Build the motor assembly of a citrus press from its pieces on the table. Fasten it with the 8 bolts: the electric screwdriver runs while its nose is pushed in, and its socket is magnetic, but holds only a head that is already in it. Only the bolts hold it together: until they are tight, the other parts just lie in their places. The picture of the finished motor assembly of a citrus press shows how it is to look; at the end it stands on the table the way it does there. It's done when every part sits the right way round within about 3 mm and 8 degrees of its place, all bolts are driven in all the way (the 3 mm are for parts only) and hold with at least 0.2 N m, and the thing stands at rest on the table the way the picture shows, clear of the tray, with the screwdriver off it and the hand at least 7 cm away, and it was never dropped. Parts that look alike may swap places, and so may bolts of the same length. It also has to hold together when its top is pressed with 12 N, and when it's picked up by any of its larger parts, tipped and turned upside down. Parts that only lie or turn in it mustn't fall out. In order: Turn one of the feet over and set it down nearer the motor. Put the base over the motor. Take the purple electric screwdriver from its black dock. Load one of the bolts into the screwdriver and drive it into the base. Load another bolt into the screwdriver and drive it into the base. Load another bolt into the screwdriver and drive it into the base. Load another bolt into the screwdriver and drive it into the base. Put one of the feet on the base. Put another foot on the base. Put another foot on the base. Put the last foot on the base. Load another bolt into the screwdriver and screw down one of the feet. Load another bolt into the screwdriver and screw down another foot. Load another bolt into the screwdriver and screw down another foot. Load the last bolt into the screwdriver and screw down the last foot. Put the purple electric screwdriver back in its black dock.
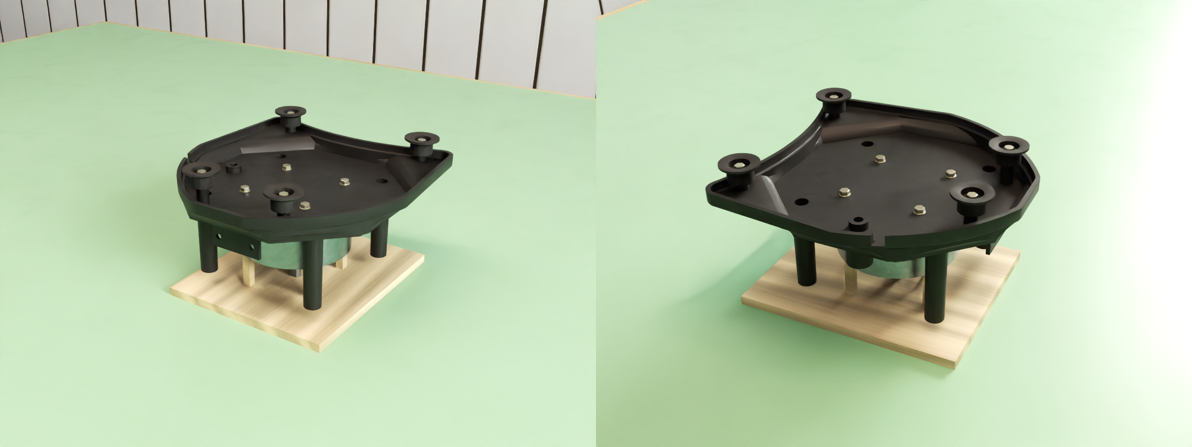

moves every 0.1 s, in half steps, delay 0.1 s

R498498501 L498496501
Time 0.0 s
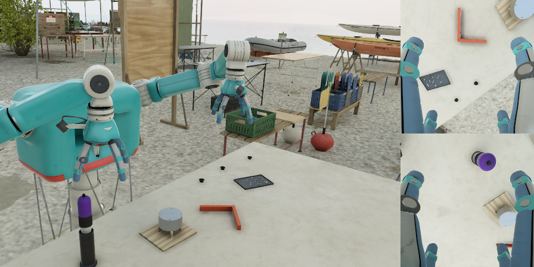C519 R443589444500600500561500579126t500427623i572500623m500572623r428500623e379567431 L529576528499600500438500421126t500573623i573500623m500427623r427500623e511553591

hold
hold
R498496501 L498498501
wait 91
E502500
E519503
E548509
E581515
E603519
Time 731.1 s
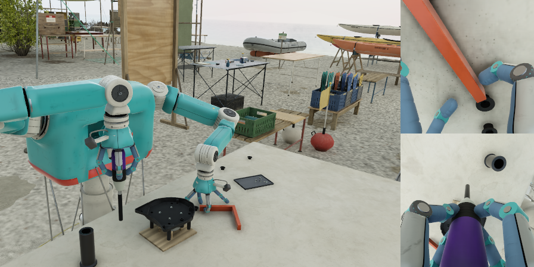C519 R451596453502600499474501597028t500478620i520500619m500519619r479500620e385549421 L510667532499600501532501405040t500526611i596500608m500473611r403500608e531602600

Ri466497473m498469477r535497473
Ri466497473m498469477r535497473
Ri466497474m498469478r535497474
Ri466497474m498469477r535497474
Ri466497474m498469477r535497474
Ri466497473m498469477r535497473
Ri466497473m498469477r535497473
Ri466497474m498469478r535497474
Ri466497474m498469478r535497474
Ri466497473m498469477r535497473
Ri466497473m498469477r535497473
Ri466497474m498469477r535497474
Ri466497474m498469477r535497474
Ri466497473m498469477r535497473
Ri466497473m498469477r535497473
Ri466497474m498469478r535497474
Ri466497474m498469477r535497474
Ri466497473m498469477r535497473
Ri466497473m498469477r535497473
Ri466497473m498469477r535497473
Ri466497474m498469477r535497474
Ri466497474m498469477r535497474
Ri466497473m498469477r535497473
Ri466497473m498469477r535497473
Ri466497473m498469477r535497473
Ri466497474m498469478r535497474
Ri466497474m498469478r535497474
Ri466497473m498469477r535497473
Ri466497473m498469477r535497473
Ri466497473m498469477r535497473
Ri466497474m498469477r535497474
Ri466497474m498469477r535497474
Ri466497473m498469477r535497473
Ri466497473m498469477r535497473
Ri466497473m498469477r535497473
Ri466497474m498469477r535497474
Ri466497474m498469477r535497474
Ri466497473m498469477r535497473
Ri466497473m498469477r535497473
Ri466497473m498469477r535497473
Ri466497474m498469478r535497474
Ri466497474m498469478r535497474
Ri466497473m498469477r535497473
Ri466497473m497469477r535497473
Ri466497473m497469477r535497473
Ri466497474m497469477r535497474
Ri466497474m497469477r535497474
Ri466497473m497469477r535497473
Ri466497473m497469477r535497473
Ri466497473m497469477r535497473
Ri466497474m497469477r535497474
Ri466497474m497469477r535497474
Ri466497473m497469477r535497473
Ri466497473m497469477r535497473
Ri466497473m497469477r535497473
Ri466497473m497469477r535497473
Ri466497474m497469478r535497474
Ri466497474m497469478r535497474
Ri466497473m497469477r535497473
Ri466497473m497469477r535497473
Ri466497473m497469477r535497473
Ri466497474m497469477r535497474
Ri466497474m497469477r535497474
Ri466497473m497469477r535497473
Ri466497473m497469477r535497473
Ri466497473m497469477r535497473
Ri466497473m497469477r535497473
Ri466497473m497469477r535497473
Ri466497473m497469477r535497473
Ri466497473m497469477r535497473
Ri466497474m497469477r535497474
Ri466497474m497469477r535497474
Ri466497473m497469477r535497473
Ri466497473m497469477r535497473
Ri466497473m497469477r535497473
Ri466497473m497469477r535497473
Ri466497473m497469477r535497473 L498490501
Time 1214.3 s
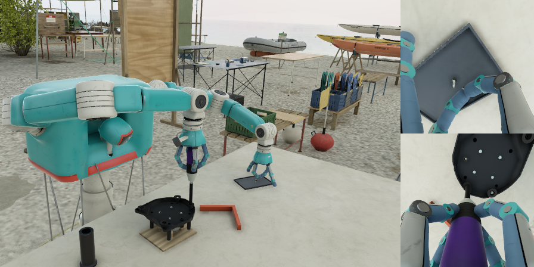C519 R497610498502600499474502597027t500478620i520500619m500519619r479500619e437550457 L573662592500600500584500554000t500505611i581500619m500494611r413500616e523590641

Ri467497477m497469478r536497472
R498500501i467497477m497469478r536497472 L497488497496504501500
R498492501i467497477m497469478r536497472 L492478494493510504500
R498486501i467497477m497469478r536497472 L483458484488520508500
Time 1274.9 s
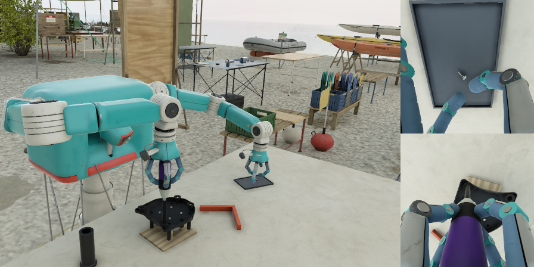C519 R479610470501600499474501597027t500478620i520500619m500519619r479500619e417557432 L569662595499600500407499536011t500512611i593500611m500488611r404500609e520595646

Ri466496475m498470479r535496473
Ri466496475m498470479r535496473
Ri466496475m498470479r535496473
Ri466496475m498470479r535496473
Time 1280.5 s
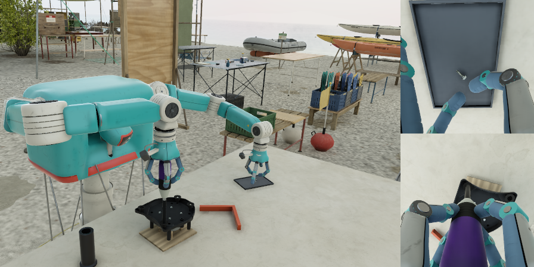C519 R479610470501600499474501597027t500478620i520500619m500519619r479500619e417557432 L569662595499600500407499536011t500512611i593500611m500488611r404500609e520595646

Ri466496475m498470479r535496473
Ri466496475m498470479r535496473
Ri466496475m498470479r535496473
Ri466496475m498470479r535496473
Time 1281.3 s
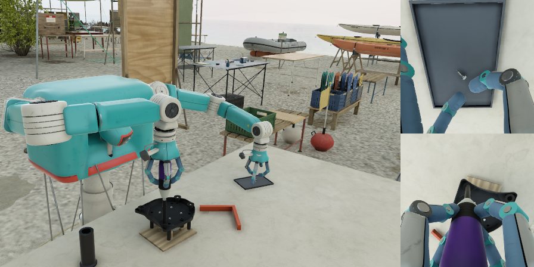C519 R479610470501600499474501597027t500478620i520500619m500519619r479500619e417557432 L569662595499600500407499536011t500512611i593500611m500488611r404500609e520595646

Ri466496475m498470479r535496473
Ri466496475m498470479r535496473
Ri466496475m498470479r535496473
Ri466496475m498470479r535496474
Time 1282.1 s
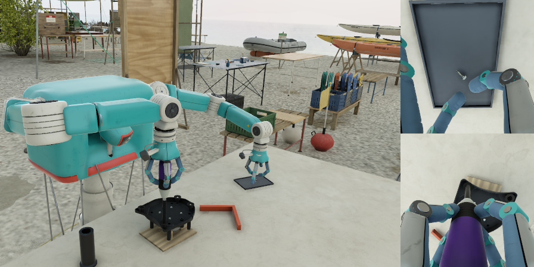C519 R479610470501600499474501597027t500478620i520500619m500519619r479500619e417557432 L569662595499600500407499536011t500512611i593500611m500488611r404500609e520595646

Ri466496475m498470479r535496473
Ri466496475m498470479r535496474
Ri466496475m498470479r535496474
Ri466496475m498470479r535496473
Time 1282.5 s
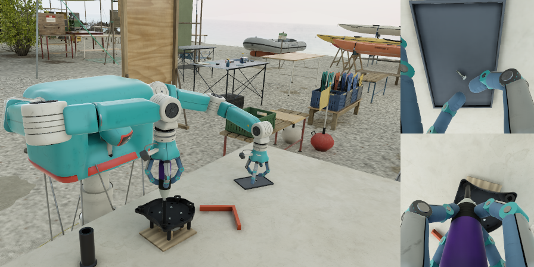C519 R479610470501600499474501597027t500478620i520500619m500519619r479500619e417557432 L569662595499600500407499536011t500512611i593500611m500488611r404500609e520595646

Ri466496475m498470479r535496473
Ri466496475m498470479r535496473
Ri466496475m498470479r535496473
Ri466496475m498470479r535496474
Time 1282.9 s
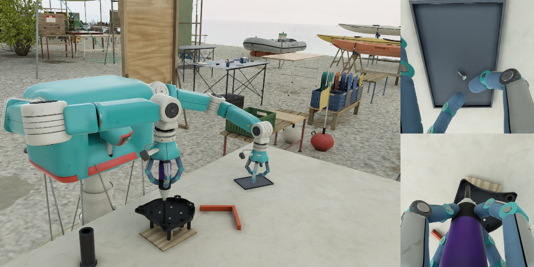C519 R479610470501600499474501597027t500478620i520500619m500519619r479500619e417557432 L569662595499600500407499536011t500512611i593500611m500488611r404500609e520595646

Ri466496475m498470479r535496474
Ri466496475m498470479r535496473
Ri466496475m498470479r535496473
Ri466496475m498470479r535496473
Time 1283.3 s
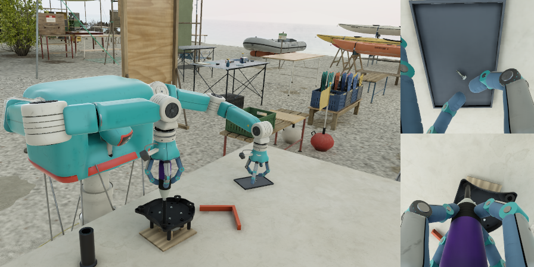C519 R479610470501600499474501597027t500478620i520500619m500519619r479500619e417557432 L569662595499600500407499536011t500512611i593500611m500488611r404500609e520595646

Ri466496475m498470479r535496473
Ri466496475m498470479r535496473
Ri466496475m498470479r535496474
Ri466496475m498470479r535496474
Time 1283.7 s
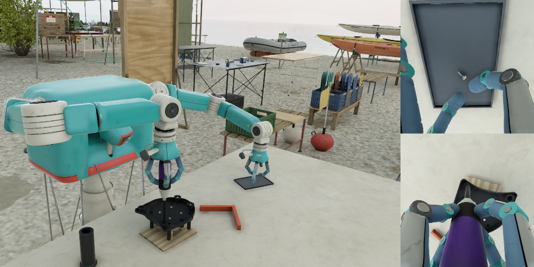C519 R479610470501600499474501597027t500478620i520500619m500519619r479500619e417557432 L569662595499600500407499536011t500512611i593500611m500488611r404500609e520595646

Ri466496475m498470479r535496473
Ri466496475m498470479r535496473
Ri466496475m498470479r535496473
Ri466496475m498470479r535496473
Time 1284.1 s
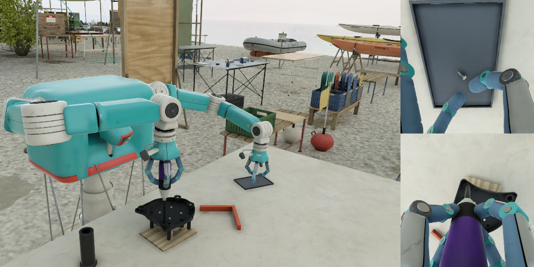C519 R479610470501600499474501597027t500478620i520500619m500519619r479500619e417557432 L569662595499600500407499536011t500512611i593500611m500488611r404500609e520595646

Ri466496475m498470479r535496474
Ri466496475m498470479r535496474
Ri466496475m498470479r535496473 L499500498
Ri466496475m498470479r535496473 L498504494499498498500
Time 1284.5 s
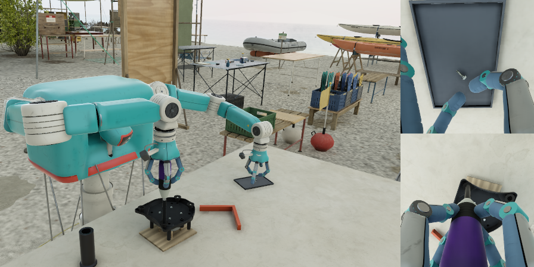C519 R479610470501600499474501597027t500478620i520500619m500519619r479500619e417557432 L569662595499600500407499536011t500512611i593500611m500488611r404500609e520595646

Ri466496475m498470479r535496473 L496510489497494499500
Ri466496475m498470479r535496473 L495518485498492501500
Ri466496475m498470479r535496474 L496520489
Ri466496475m498470479r535496474 L496520495500498500500
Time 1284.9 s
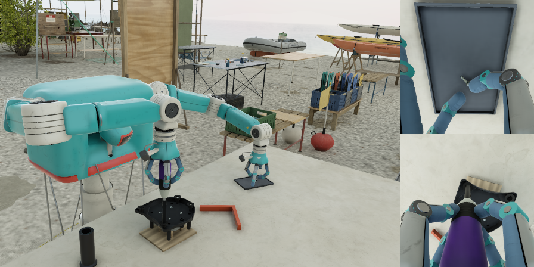C519 R479610470501600499474501597027t500478620i520500619m500519619r479500619e417557432 L569666592500600499405500532011t500512611i593500611m500488611r404500609e520598644

Ri466496475m498470479r535496473 L497514499
Ri466496475m498470479r535496473 L498508501
Ri466496475m498470479r535496473 L500502500
Ri466496475m498470479r535496474
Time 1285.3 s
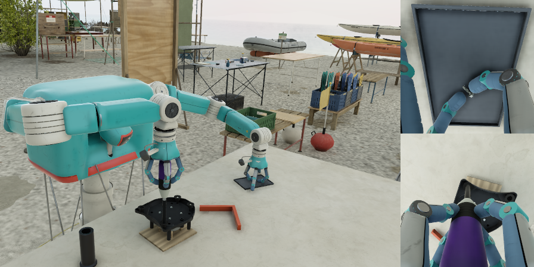C519 R479610470501600499474501597027t500478620i520500619m500519619r479500619e417557432 L569668592500600499405500531010t500512611i593500611m500488611r404500609e520599644

Ri466496475m498470479r535496474
Ri466496475m498470479r535496473 Lt500496501m500504501
Ri466496475m498470479r535496473
Ri466496475m498470479r535496473 Lt500496501m500504501
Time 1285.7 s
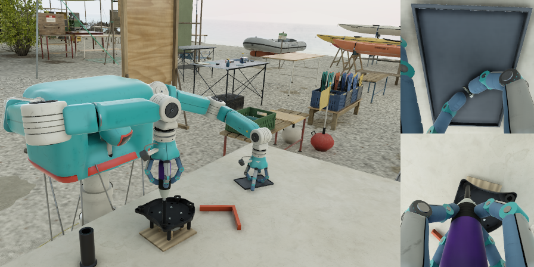C519 R479610470501600499474501597027t500478620i520500619m500519619r479500619e417557432 L569668592500600499405500531005t500509611i593500611m500491611r404500609e520599644

Ri466496475m498470479r535496474 Lt500496500m500504500
Ri466496475m498470479r535496474 Lt500496500m500504500
Ri466496475m498470479r535496473 Lt500499500m500501500
Ri466496475m498470479r535496473 Lt500499499i502500498m500503498r501500501
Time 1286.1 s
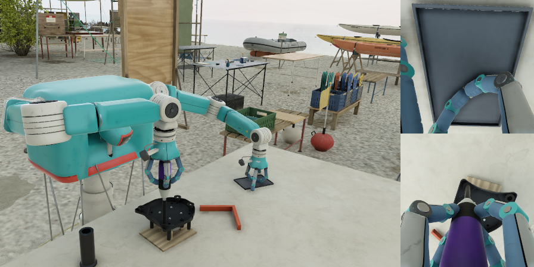C519 R479610470501600499474501597027t500478620i520500619m500519619r479500619e417557432 L569668592500600499405500531000t500505611i593500611m500494611r404500609e520599644

Ri466496475m498470479r535496473 Lt500499498i499500501m500504497r504500503
Ri466496475m498470479r535496474 Lt500498498i498500502m500505497r506500505
Ri466496475m498470479r535496474 Li497500502m500504498
Ri466496475m498470479r535496473 Li497500502r505500504
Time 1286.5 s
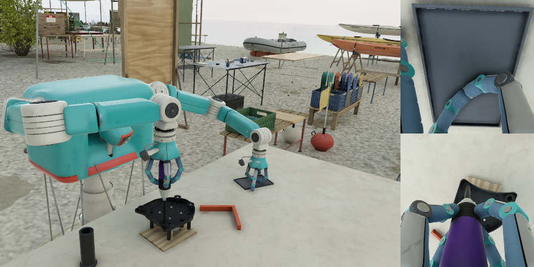C519 R479610470501600499474501597027t500478620i520500619m500519619r479500619e417557432 L569668592500600499405500531000t500506610i591500613m500494610r408500612e520599644

Ri466496475m498470479r535496473 Lr505500504
Ri466496475m498470479r535496473 L498496501i496500503r505500504
Ri466496475m498470479r535496474 L499484503i495500503r504500503
Ri466496475m498470479r535496474 L499472503r503500502
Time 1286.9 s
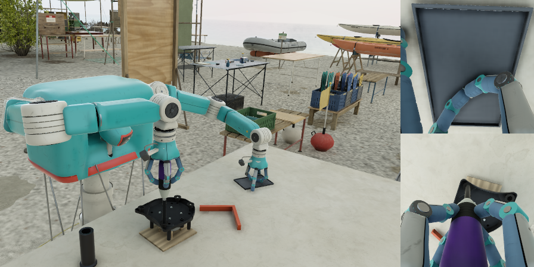C519 R479610470501600499474501597027t500478620i520500619m500519619r479500619e417557432 L569668592500600499405500531000t500506610i588500615m500494610r410500614e520598644

Ri466496475m498470479r535496473 L500466500
Ri466496475m498470479r535496473 L499472498i497500502
Ri466496475m498470479r535496473 L502484499i497500502
Ri466496475m498470479r535496474
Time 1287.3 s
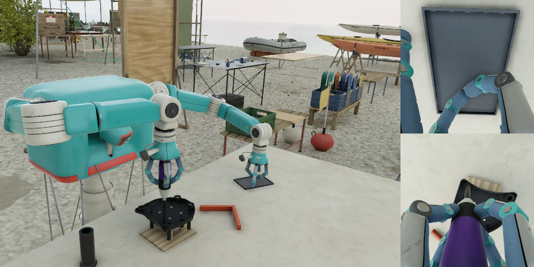C519 R479610470501600499474501597027t500478620i520500619m500519619r479500619e417557432 L569662592500600499405500531000t500506610i583500618m500495610r416500618e520596645

Ri466496475m498470479r535496474
Ri466496475m498470479r535496473
Ri466496475m498470479r535496473
Ri466496475m498470479r535496473
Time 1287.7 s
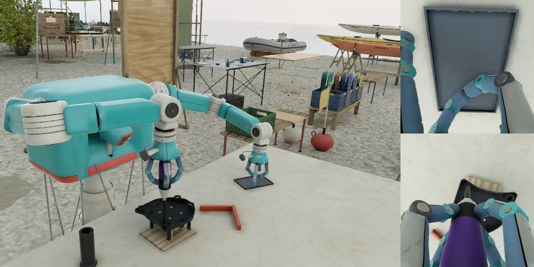C519 R479610470501600499474501597027t500478620i520500619m500519619r479500619e417557432 L569662592500600499405500531000t500506610i582500619m500495610r416500618e520596645

Ri466496475m498470479r535496474
Ri466496475m498470479r535496474 L498496501
Ri466496475m498470479r535496473
Ri466496475m498470479r535496473
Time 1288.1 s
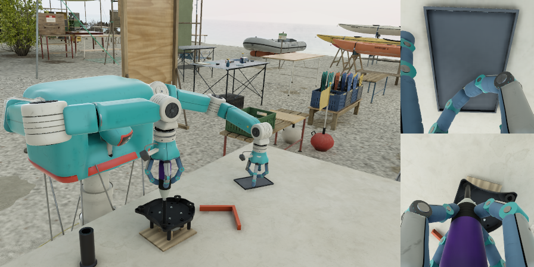C519 R479610470501600499474501597027t500478620i520500619m500519619r479500619e417557432 L569662592500600499405500531000t500506610i582500619m500495610r416500618e520596645

Ri466496475m498470479r535496473
Ri466496475m498470479r535496474
Ri466496475m498470479r535496474
Ri466496475m498470479r535496473
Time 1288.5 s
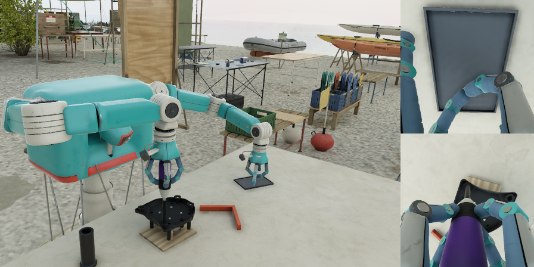C519 R479610470501600499474501597027t500478620i520500619m500519619r479500619e417557432 L569662592500600499405500531000t500506610i582500619m500495610r416500618e520596645

Ri466496475m498470479r535496473
Ri466496475m498470479r535496473
Ri466496475m498470479r535496473
Ri466496475m498470479r535496474
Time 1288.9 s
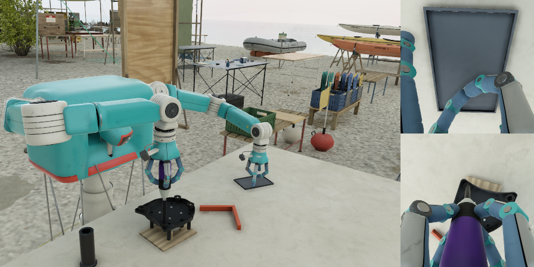C519 R479610470501600499474501597027t500478620i520500619m500519619r479500619e417557432 L569662592500600499405500531000t500506610i582500619m500495610r416500618e520596645

Ri466496475m498470479r535496474
Ri466496475m498470479r535496473
Ri466496475m498470479r535496473
Ri466496475m498470479r535496473
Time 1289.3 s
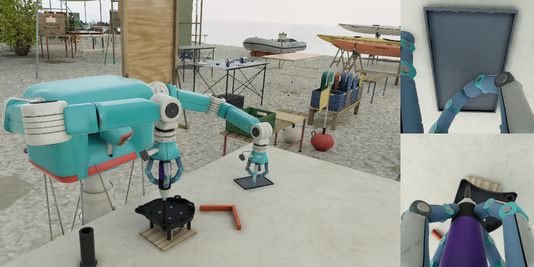C519 R479610470501600499474501597027t500478620i520500619m500519619r479500619e417557432 L569662592500600499405500531000t500506610i582500619m500495610r416500618e520596645

Ri466496475m498470479r535496473 Lt500498499m500504497
Ri466496475m498470479r535496474
Ri466496475m498470479r535496474
Ri466496475m498470479r535496473
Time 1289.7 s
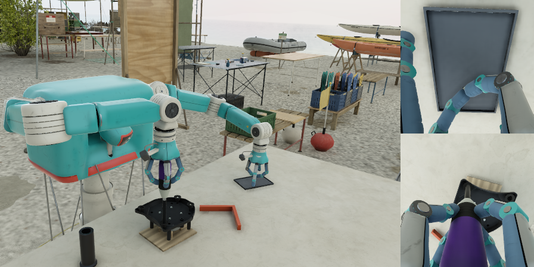C519 R479610470501600499474501597027t500478620i520500619m500519619r479500619e417557432 L569662592500600499405500531000t500506610i582500619m500495610r415500618e520596645

Ri466496475m498470479r535496473
Ri466496475m498470479r535496473
Ri466496475m498470479r535496473
R498500501i466496475m498470479r535496474 L497492499500494500500
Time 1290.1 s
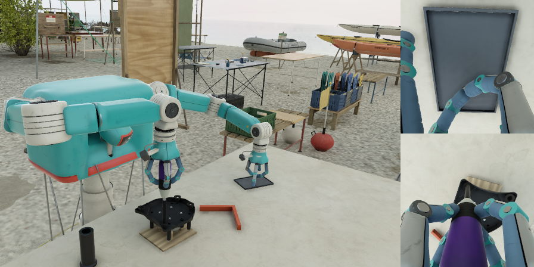C519 R479610470501600499474501597027t500478620i520500619m500519619r479500619e417557432 L569662592500600499405500531000t500506610i582500619m500495610r415500618e520596645

R498494501i466496475m498470479r535496474 L492482496497484503500
R498488501i466496475m498470479r535496473 L486464488492466509500
R499482503502498499500i466496475m498470479r535496473 L481448479488446516500
R503474510505494496500i466496474m498470478r535496473 L471444469488432523500
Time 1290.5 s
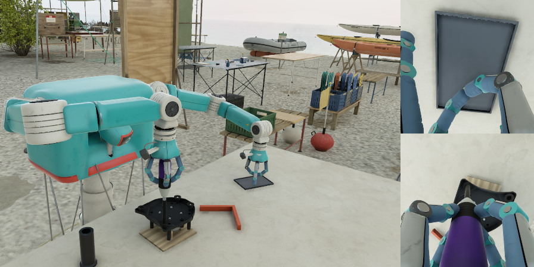C519 R479609470501600499474501597028t500478620i520500619m500519619r479500619e417557432 L567657590496600495401496514000t500506610i582500619m500495610r415500618e520594646

R505464517508490491500i466496474m498469478r535496473 L458456459492426528500e500506494
R510468526511484488500i466496474m498469478r535496473 L447472452495424531500
R516476533515482487500i466496474m498469478r535496473 L443482446496424535500
R520488538516478484500i466496474m498469478r535496473 L443484445497426537500
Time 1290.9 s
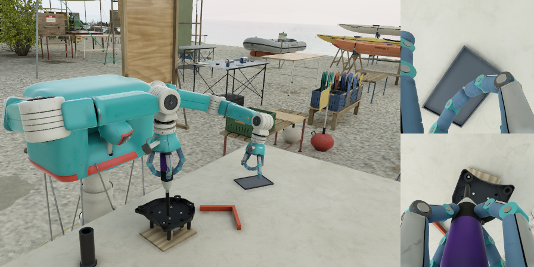C519 R481603474507600507465496594028t500478620i520500619m500519619r479500619e416556432 L557649580481597483411475461000t500506610i582500619m500495610r415500618e520596644

R524494543519474481500i466496474m498469478r535496473 L440486443499426536500
R525500547521472481500i466496474m498469478r535496473 L438488444499426536500
R525504547521472481500i466496474m498469478r535496473 L438486444499424536500
R526502549519474481500i466496474m498469478r535496473 L439486446502426541500
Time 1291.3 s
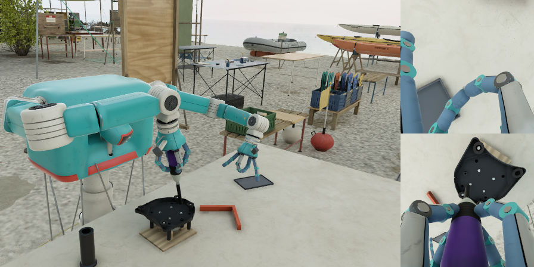C519 R487604484517596523447489584028t500478620i520500619m500519619r479500619e418562431 L544647567469589468454456423000t500506610i582500619m500495610r415500617e519600644

R523502547519474481500i466496474m498469478r535496473 L439486446507432548500
R523502547521474481500i466496474m498469478r535496473 L441486445510436551500
R524502545521474481500i466496474m498469478r535496473 L440486443513440555500
R524500545519474481500i466496474m498469478r535496473 L440486443514442558500
